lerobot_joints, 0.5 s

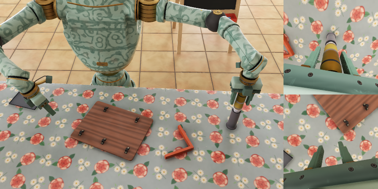R joints 92 40 -86 90 128 -94 122, 528 -154 135, -11 31 -94, 72 68 14, 40. L joints 104 78 -96 61 126 -105 17, 452 649 164, 1 -1 -100, 0 100 -1, 54. Torso joints 263. Base. Camera 1279 308 1012, -70 -6 -71, -8 100 -1
{"right_j1.pos": 92.0, "right_j2.pos": 39.9, "right_j3.pos": -86.0, "right_j4.pos": 90.0, "right_j5.pos": 128.3, "right_j6.pos": -94.5, "right_j7.pos": 121.6, "right_grip.pos": 36, "left_j1.pos": 103.8, "left_j2.pos": 77.7, "left_j3.pos": -96.2, "left_j4.pos": 61.3, "left_j5.pos": 125.6, "left_j6.pos": -105.2, "left_j7.pos": 16.8, "left_grip.pos": 49, "t1.pos": 263.1, "forward.pos": 0.0, "left.pos": 0.0, "turn_left.pos": 0.0}

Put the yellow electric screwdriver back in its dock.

{"right_j1.pos": 92.0, "right_j2.pos": 40.0, "right_j3.pos": -86.0, "right_j4.pos": 90.0, "right_j5.pos": 128.3, "right_j6.pos": -94.5, "right_j7.pos": 121.6, "right_grip.pos": 36, "left_j1.pos": 106.3, "left_j2.pos": 77.8, "left_j3.pos": -95.0, "left_j4.pos": 61.9, "left_j5.pos": 126.1, "left_j6.pos": -109.8, "left_j7.pos": 19.5, "left_grip.pos": 56, "t1.pos": 263.0, "forward.pos": 0.0, "left.pos": -0.1, "turn_left.pos": 0.0}
